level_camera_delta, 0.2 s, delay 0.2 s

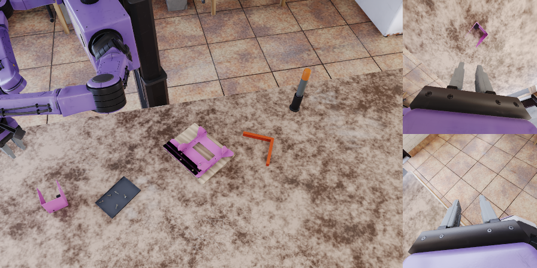R -825 1038 921, -60 73 32, 47 0 88, 44. L -591 885 558, -1 100 -1, -53 -1 -85, 28. Base. Camera 1932, 0 82 57, 100 0 0

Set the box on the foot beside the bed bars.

R510499480500495500500 L525500490500495499500 B499500621
